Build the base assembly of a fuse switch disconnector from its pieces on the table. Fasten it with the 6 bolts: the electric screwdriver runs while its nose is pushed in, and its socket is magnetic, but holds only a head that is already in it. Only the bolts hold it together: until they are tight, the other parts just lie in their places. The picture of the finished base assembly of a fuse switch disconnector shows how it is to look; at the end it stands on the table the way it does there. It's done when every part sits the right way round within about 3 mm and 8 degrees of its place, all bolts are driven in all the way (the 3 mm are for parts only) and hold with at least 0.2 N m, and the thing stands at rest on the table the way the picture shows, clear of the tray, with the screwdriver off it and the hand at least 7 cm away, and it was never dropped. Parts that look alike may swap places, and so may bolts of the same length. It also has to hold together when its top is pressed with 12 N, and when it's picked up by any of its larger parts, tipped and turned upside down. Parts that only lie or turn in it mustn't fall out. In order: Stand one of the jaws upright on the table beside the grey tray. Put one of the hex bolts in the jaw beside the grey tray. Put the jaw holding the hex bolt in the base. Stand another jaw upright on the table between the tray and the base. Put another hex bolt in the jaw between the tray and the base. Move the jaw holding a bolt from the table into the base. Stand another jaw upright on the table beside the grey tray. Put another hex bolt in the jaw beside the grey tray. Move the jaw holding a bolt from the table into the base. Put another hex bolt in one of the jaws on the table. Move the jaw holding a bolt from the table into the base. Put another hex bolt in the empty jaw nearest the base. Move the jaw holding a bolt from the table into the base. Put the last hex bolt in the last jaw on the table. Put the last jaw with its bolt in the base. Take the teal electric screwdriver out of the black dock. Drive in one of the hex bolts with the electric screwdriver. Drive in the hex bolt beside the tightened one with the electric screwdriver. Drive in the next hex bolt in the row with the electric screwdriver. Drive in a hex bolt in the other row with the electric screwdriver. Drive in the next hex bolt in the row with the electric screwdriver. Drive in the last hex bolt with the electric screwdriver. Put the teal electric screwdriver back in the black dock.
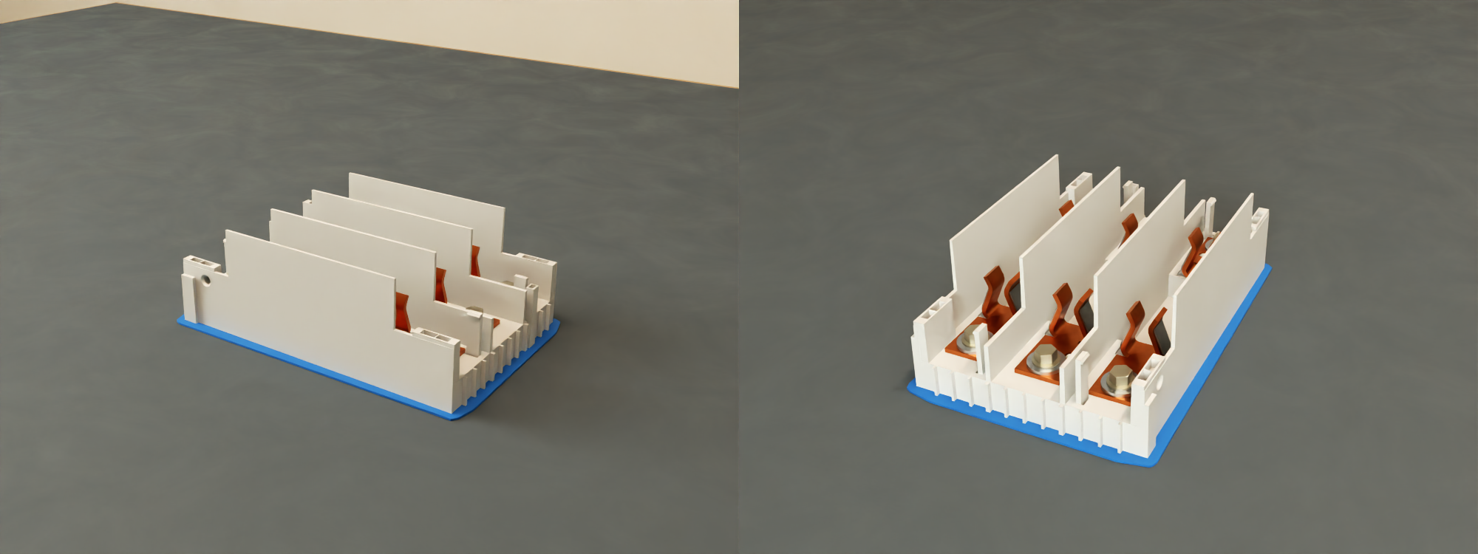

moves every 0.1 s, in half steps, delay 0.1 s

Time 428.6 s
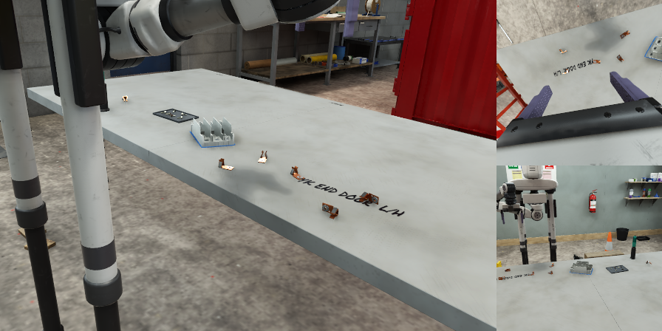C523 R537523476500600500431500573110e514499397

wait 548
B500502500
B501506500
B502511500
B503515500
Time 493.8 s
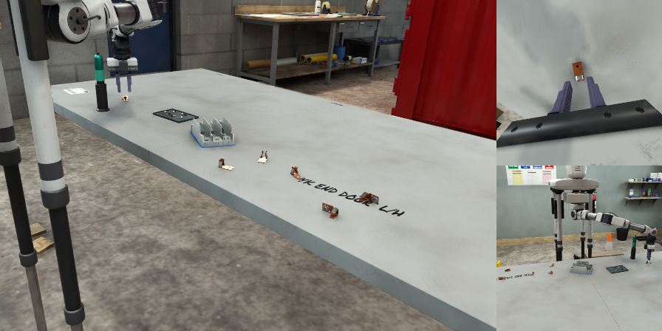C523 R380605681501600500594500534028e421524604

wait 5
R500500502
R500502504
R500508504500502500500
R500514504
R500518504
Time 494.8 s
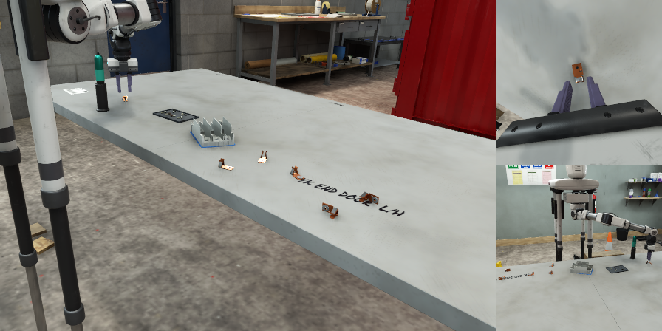C523 R380606682501600500594500533028e420525604

R500522502
R500520500
R498516500
R498508500
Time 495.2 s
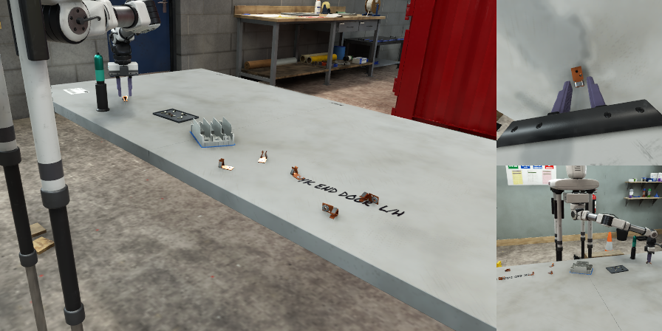C523 R380610682501600500594500533028e419527605

hold
R500500500500500502471
hold
hold
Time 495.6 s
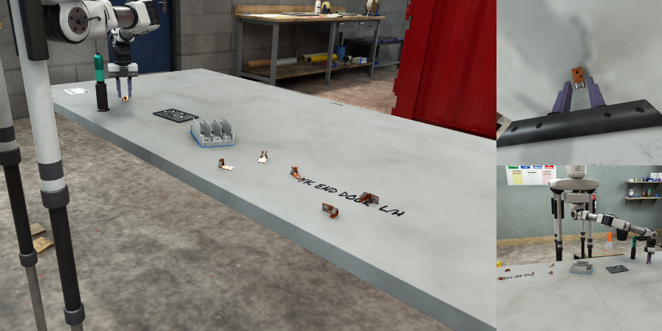C523 R380611682500600500594500533028e419527605

hold
hold
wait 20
R502498500
R504494498500502500500
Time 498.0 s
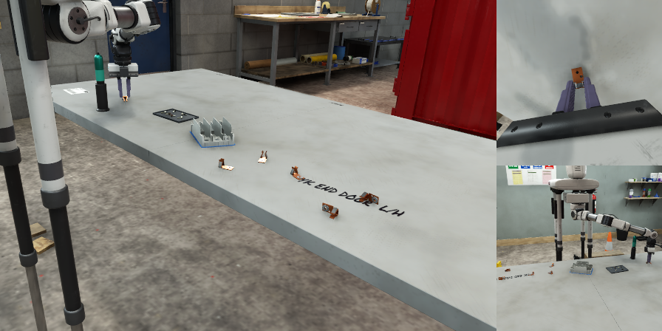C523 R380611682500600500594500533018e419527605

R512488495500506498500
R530486490500514498500
R553486485500522500500
R579492478500530500500
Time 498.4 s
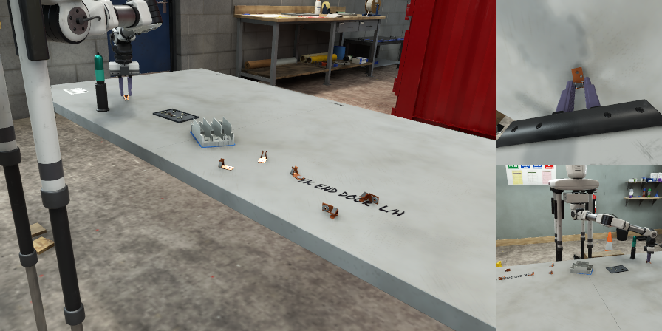C523 R384608681501600500596499527018e424525603

R591496473500536500500
R593496471500540500500
R592492469500540500500
R594492467498540500500
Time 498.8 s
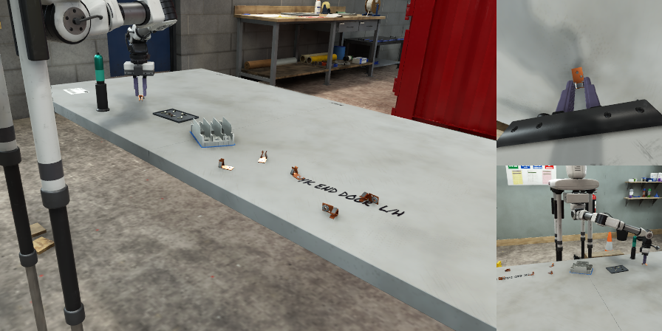C523 R402607676500600500600500501018e438522595

R594496469498538500500
R583502472500532500500
R565510477500526500500
R539514484500516500500
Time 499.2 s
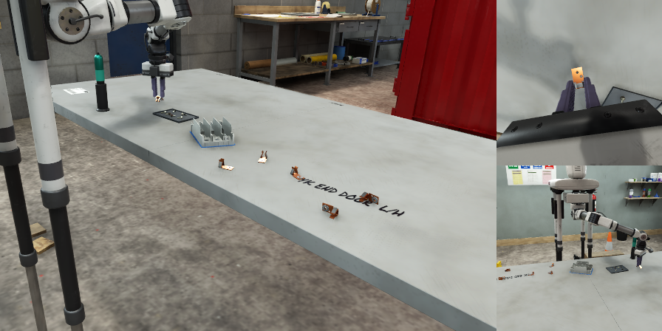C523 R420607669500600500597500476018e448520587

R520514491498508500500
R506508498
hold
R500500500
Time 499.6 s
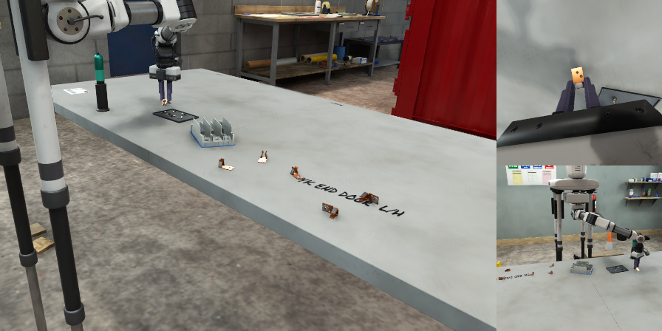C523 R424609668500600499596500471018e449521587

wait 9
R502500500
R502502500502498498500
R502506500
R500506500
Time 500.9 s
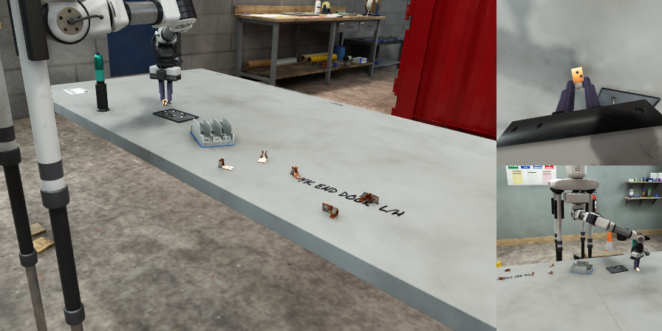C523 R424609668501600500596499472018e449521586

R500506498
R500504498500498500515
R500502498500498500511
hold
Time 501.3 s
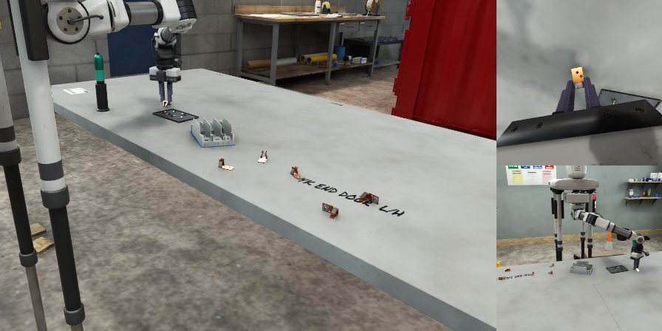C523 R424611668501600500596499473018e449521586

hold
hold
hold
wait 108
R500494500
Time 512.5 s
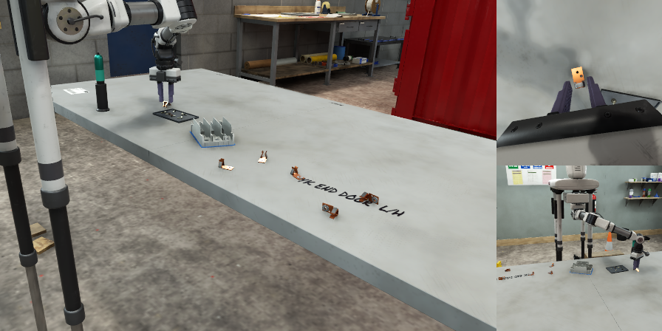C523 R424611667501600500596499473029e450521586

R500486500
R500476498502500500500
R500466496506500500500
R500468494514502497500
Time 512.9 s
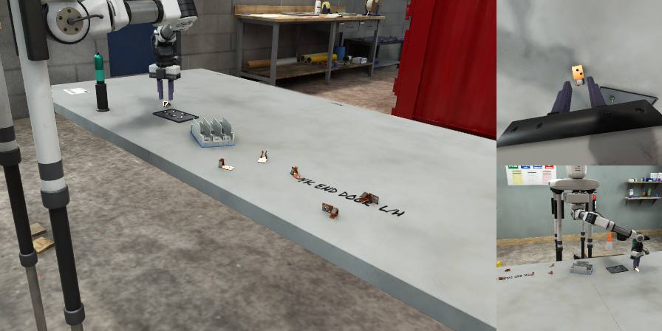C523 R424606667501600502596499473029e451518585

R500478492524502495500
R497490490532500492500
R497494490538500490500
R495498488537500488500
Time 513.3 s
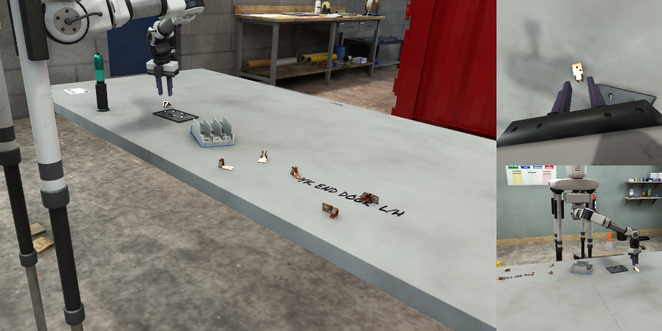C523 R424603665507597522596500472029e457511577

R495500486538500490500
R495502488538500490500
R499502488538502490500
R498506494534502490500
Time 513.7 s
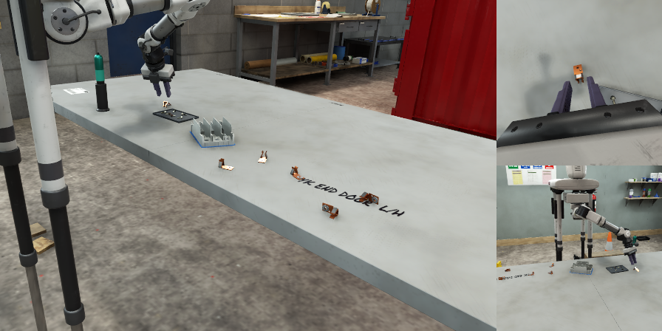C523 R423603663514587547596500472029e461507571

R498516502528500493500
R498522506518500495500
R500522508508500498500e500524504
R500516506
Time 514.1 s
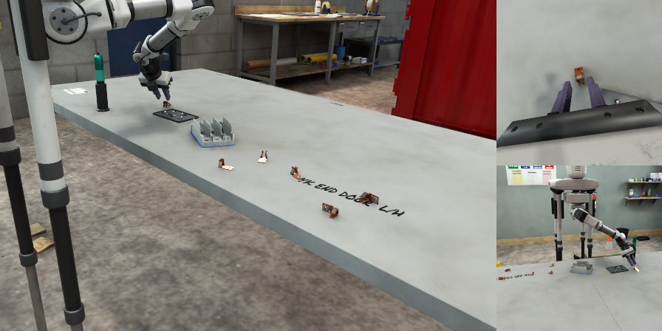C523 R423607663517579558596500471029e463514570

hold
hold
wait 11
R502502502
R504508504502498500500
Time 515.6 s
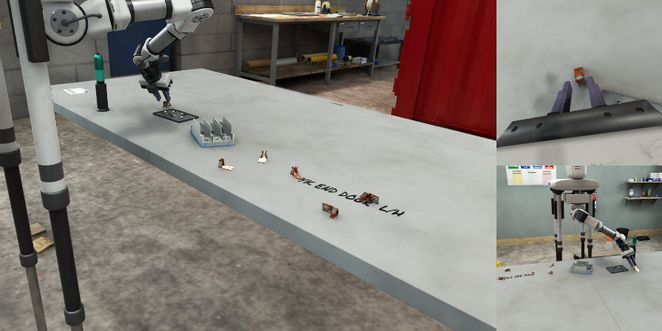C523 R423608664517579558596500471029e463515570

R504514508
R505518512
R505518514
R505516512
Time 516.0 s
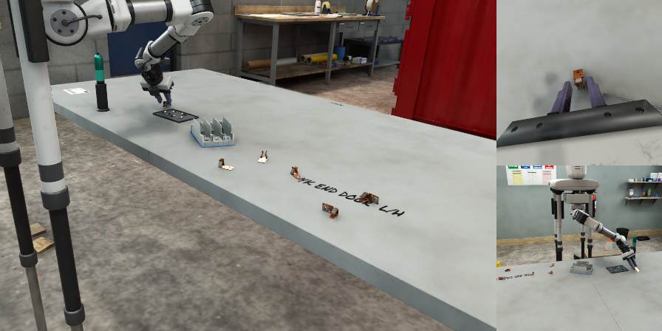C523 R424611666517579559596500472029e463518571

R503512510
hold
hold
R500500500500500498493
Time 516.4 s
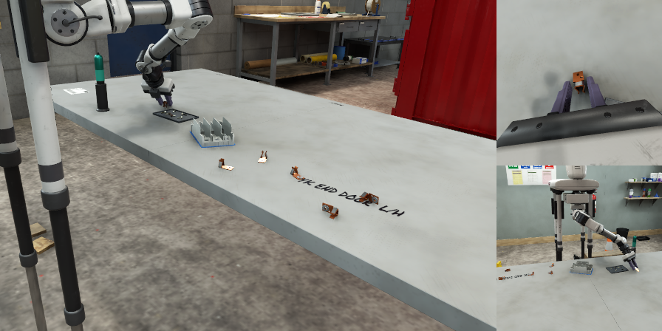C523 R424613667517579559596500472029e462519572

hold
hold
R500500500500500500504
R500500500500500500493
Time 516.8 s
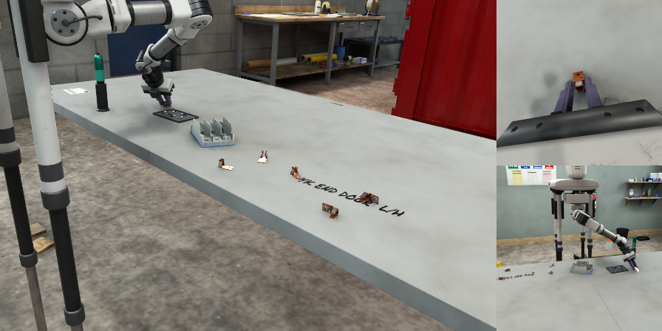C523 R424613667518579559596500472022e462519572

hold
hold
hold
R500500500500500502493
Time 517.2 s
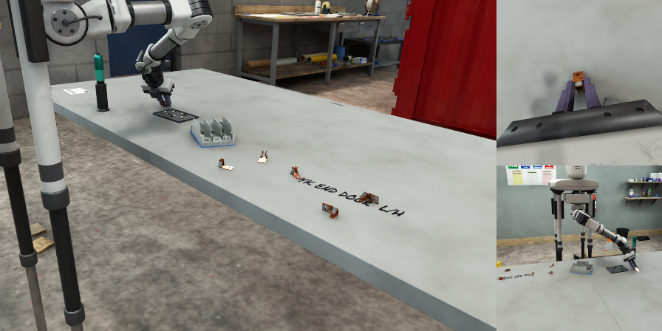C523 R424613667518579559596499472019e462519572

hold
R500500500500500500500
R500502500500500500504
hold
hold
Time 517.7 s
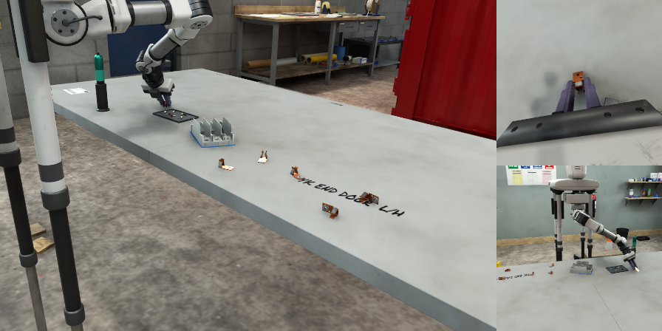C523 R424613667517579559596500472019e462519572

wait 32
R500500500
R500494500498498500500
R500482496e498474500
R503460490492494500500
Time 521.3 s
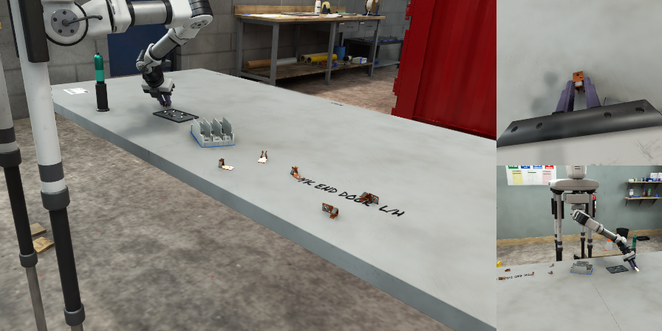C523 R424611667516579559596500473019e462517572

R505444478484490503500
R508448466476484505500
R510458455472480505500e508446466
R509476451468476506500
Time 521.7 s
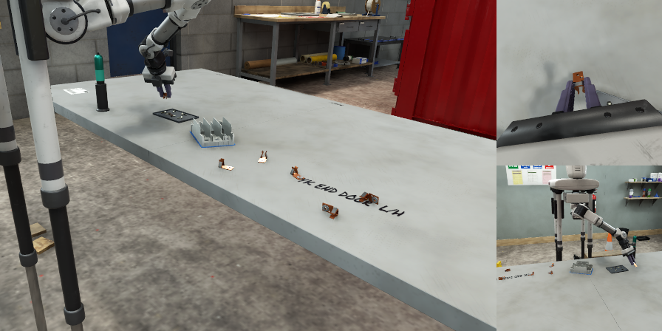C523 R426601661509587548599499483019e462503567

R507490450466476506500
R509498451466476504500
R511500449466476502500
R513500447468476500500
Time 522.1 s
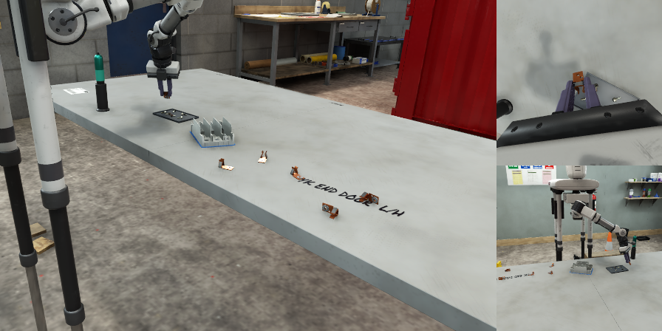C523 R427600650500596527600500500019e463500564

R511498447468476498500
R511498449466476496500
R511500451466476496500
R511502447468478494500
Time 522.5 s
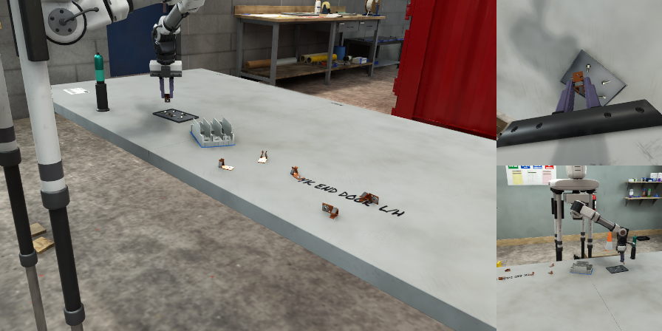C523 R430600640500600504599500517019e463500564

R513502445468478494500
R511500445468476492500
R511500449467476490500
R511500451469476488500e489504521
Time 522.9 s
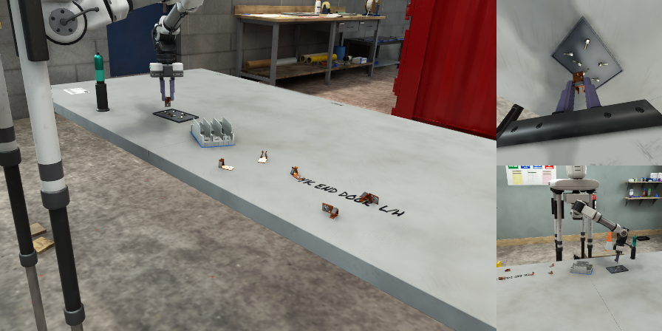C523 R432600629507598482594500533019e461499567

R511500449469478488500e497522516
R511502447469478486500
R509504449469476486500
R509502449471476484500
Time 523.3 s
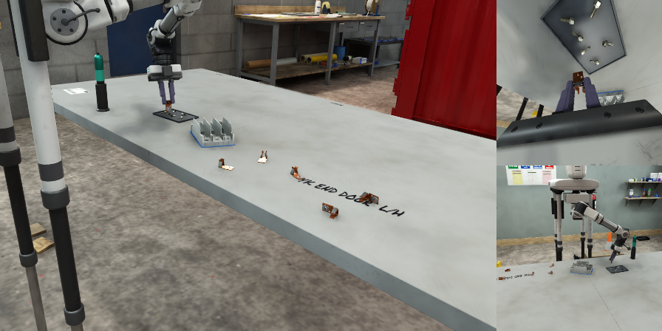C523 R435600618520591464587500549019e460501570

R511500445471478482500e485502521
R515500445473478481500e497518514
R515504447473478481500e499528512
R514516457477478481500
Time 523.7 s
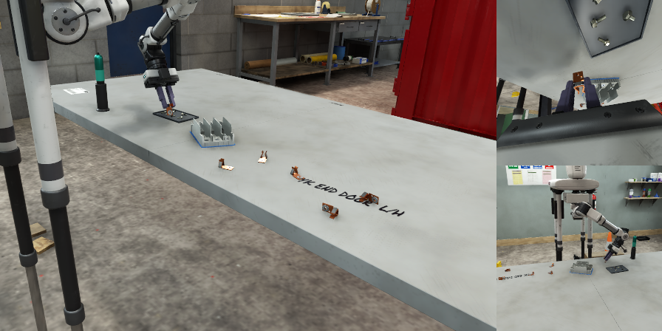C523 R437601607538579452579500562019e458504573

R510528467481482485500
R507528480487488489500
R503524488
R502514496
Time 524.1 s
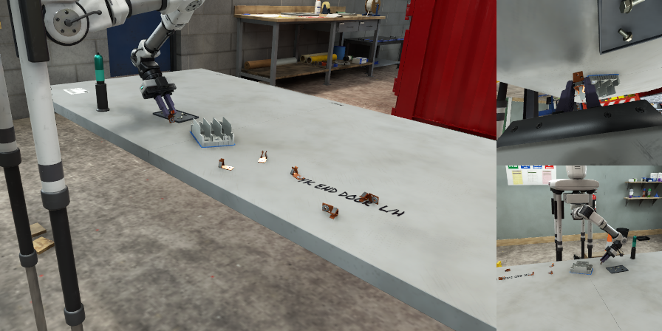C523 R439606602549571449572500569019e456508578

R500506498500500500500
hold
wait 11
R500500500500500500507
R500504500
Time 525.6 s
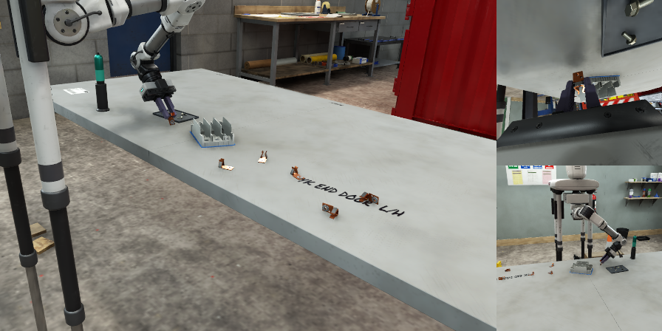C523 R439607602549571449572500569019e456509578

R500506498
R500510500500502500500
R498512502
R494514506
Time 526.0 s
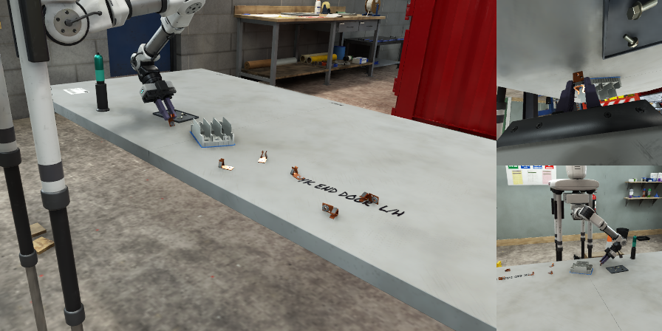C523 R439608602548571448573500568019e456510578

R492512508
R491512511
R490514509
R492514508
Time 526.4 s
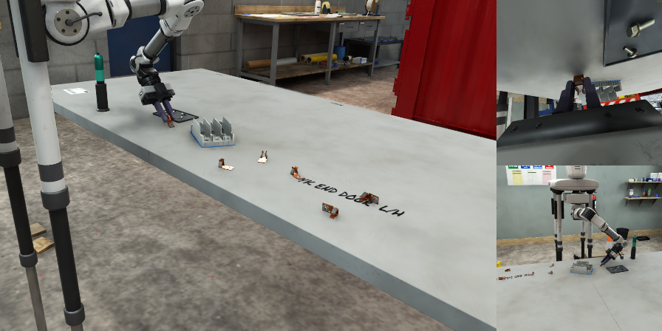C523 R437611604549570448573500568019e454513581

R494514506
R496512506
R496510504502500500514
R496506502502500500510
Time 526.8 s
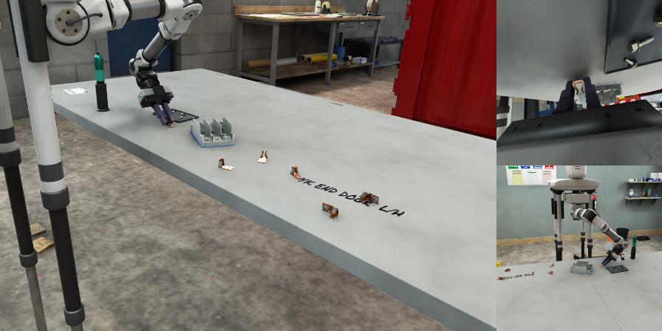C523 R436613605549570448573500568019e453515582

hold
R498500500500500500500
hold
hold
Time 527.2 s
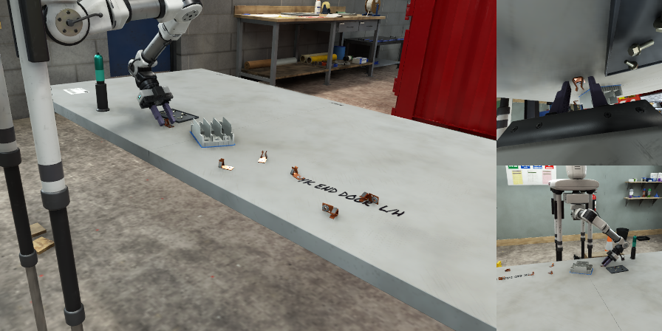C523 R436613605549570448573499568029e453515582

hold
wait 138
R498496502
R496488504
R495472510
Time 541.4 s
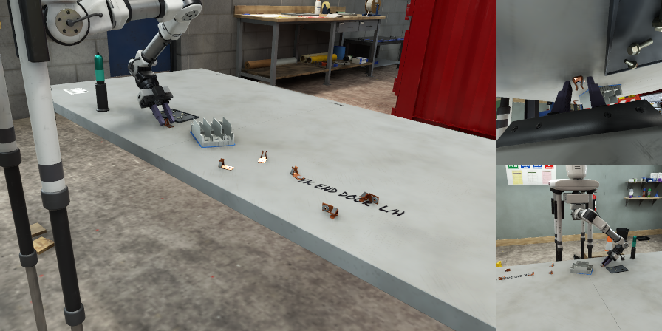C523 R435612605549571449573499568029e453514582

R493458516500496500487
R493440520500492500500
R497424522500488500500
R505416524500482502500
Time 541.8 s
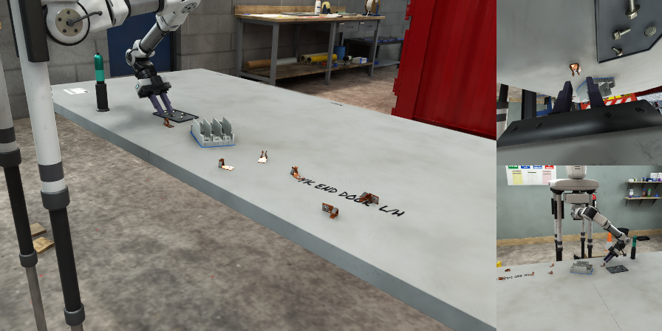C523 R434601609551571451570499572016e452507582

R509418528500478502500
R512434531500474502500
R510456538500470500500
R510478542500466500500
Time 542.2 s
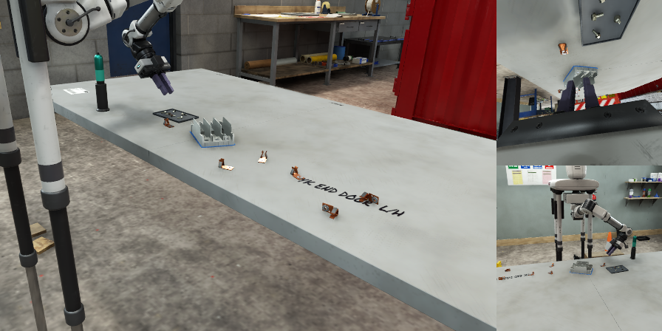C523 R436587616558572462555500583016e450497579

R512492543500464502500
R512498543502464502500
R510500546502464502500
R508510546500464502500e504508502
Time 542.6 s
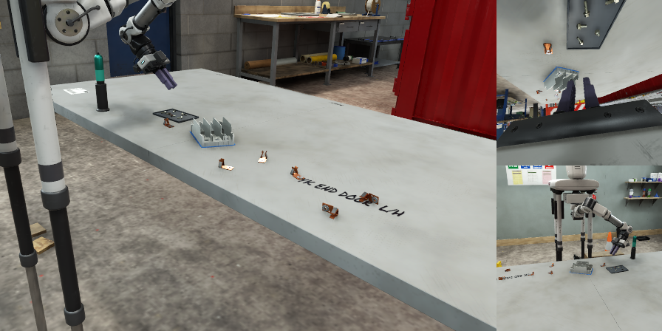C523 R439586625565572478533500595016e449495579

R510524542500466502500e516530499
R512548535500470502500
R512572533502474502500e511552509
R511584527502478502500
